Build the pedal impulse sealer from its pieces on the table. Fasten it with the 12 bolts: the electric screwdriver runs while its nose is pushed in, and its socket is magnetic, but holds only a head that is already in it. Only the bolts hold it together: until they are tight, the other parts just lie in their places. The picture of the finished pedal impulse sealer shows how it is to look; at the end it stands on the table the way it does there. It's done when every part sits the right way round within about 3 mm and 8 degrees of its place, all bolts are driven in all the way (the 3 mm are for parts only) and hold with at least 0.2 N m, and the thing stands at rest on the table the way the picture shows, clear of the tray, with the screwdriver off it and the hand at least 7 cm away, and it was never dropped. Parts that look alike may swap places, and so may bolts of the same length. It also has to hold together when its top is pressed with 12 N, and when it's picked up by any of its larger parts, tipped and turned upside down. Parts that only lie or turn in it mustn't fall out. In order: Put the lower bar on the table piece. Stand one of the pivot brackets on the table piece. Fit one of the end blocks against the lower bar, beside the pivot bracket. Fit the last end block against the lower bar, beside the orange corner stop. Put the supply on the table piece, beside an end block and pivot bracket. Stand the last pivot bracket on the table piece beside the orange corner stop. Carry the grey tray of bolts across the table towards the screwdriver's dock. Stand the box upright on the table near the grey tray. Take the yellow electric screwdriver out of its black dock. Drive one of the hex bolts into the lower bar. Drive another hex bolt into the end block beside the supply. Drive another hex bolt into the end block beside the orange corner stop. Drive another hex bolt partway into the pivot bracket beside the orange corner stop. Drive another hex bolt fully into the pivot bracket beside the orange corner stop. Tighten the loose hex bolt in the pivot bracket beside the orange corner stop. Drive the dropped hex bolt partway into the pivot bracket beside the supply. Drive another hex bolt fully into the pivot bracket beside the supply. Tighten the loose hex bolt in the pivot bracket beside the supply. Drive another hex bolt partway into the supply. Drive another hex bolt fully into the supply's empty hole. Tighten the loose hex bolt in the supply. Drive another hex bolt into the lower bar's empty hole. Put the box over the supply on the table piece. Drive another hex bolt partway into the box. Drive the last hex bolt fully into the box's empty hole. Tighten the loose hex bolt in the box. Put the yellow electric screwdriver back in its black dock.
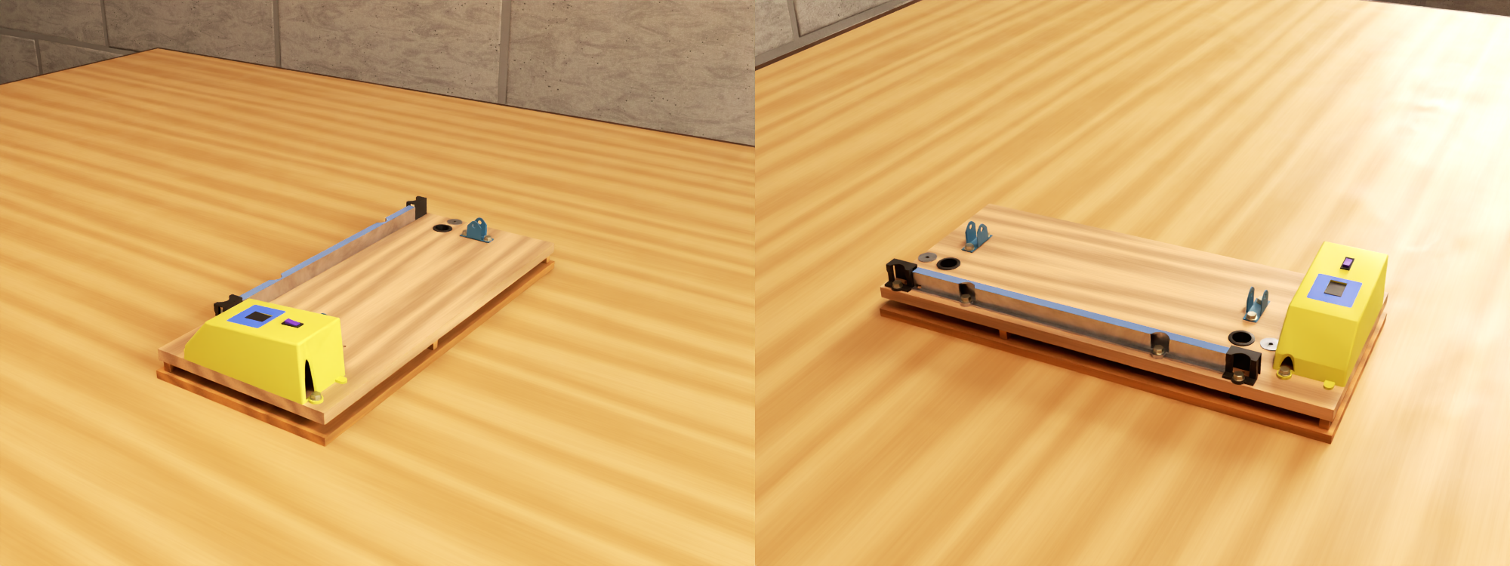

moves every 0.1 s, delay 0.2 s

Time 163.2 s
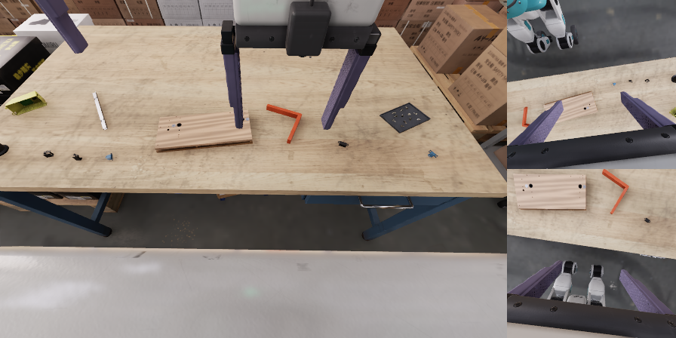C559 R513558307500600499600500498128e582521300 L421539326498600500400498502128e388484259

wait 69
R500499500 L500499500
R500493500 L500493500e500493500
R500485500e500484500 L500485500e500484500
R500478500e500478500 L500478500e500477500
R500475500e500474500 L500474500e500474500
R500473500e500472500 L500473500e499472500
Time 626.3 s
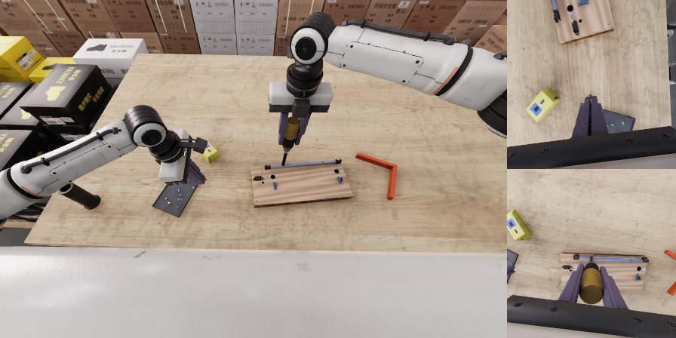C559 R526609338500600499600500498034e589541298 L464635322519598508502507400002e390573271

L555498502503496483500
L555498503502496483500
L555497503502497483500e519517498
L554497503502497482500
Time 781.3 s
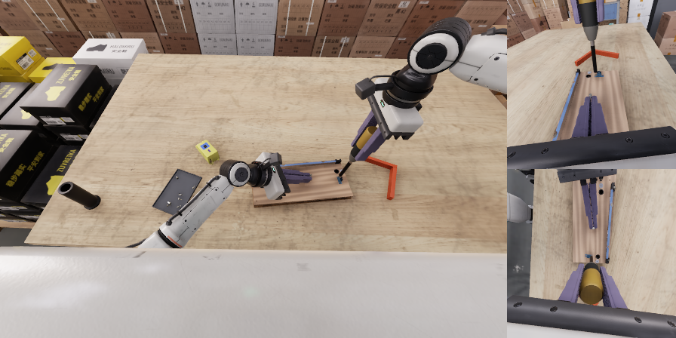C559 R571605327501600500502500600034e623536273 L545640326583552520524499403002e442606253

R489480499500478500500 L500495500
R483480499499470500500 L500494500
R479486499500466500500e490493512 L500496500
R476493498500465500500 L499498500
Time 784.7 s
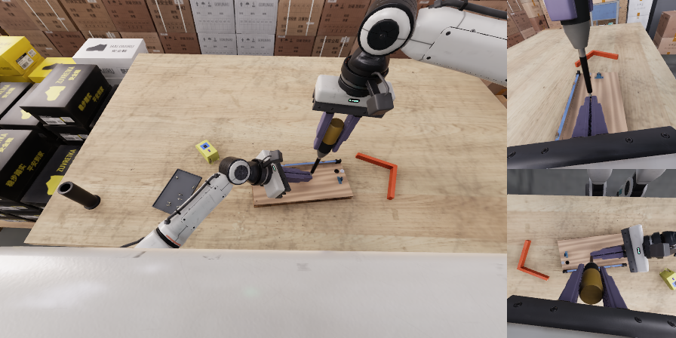C559 R547598326500600500402500517034e610535286 L544638325583553520524499403002e441606254

R500502500
hold
hold
hold
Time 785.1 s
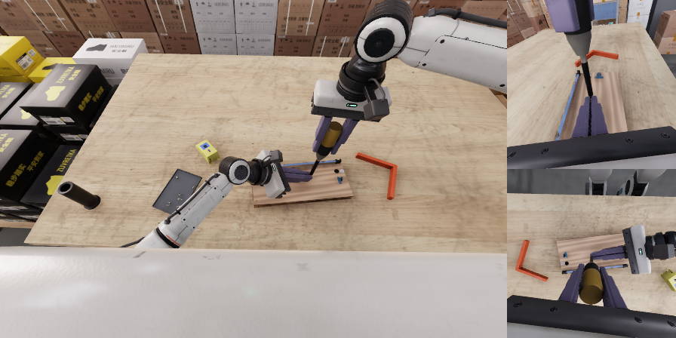C559 R547600326500600500402500517034e611536286 L544638325583553520524499403002e441606254

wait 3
R500500500501502500500
R500500500501511500500e500497500
R500500500500521500500
R500500500500526500500
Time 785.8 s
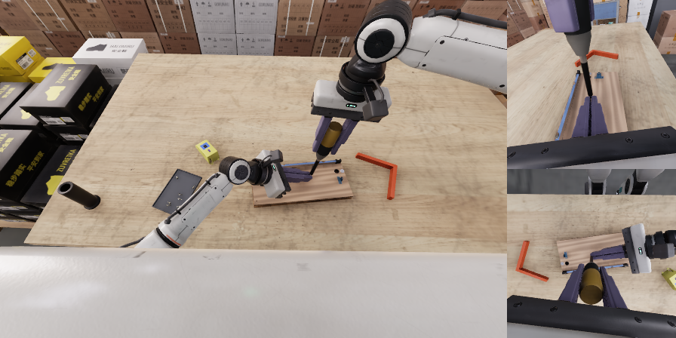C559 R547600326500600501402500521034e611536286 L544638326582553520524499403002e441606254

R499500500500527500500
R499500500500526500500
R500500500500524500500
R500500499500515501500
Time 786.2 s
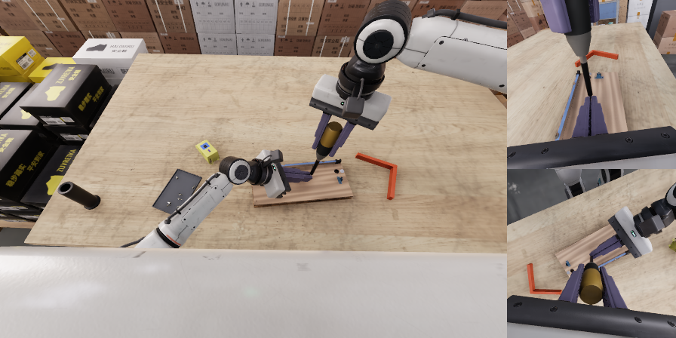C559 R547600326501600501418500557034e610535286 L544638326583553520524499403001e441606254

hold
hold
hold
hold
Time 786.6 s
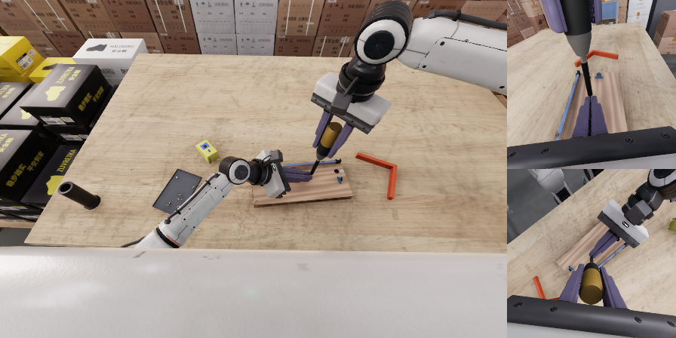C559 R547600326501600501430500571034e611536286 L544638325583553520524499403002e441606254

R499500500499506500500e499497501
R499500500500517500500
R499500500500524500500
R500500500500526500500
R500499500500526501500
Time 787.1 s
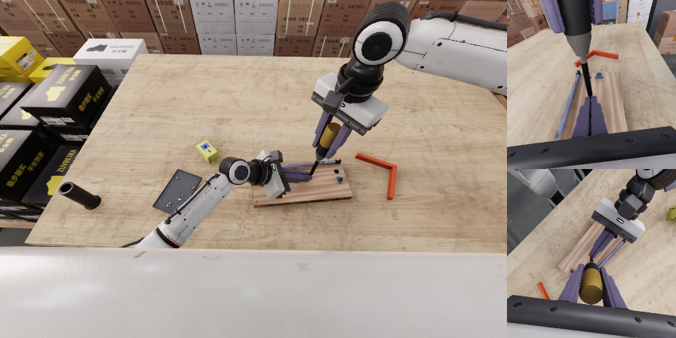C559 R546601326501600501443500582034e610536286 L544638326583553520524499403002e441606254

R500500500500526501500
R500500500500520500500
R499500500500509500500
hold
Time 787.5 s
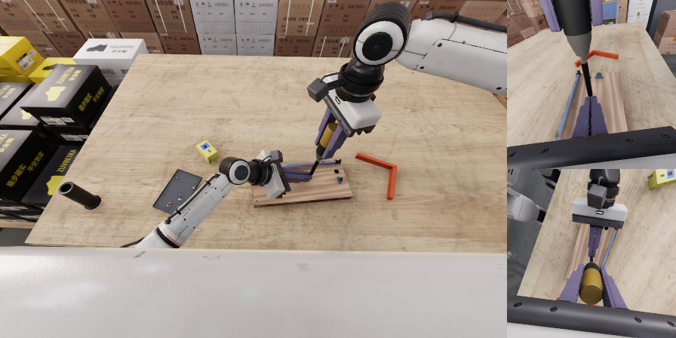C559 R546601326501600501479500598034e610536286 L544638326583553520524499403002e441606254

hold
R500499500
R500499500500502500500
R500500500500511500500e500497500
R500500500500521501500 Le499502500
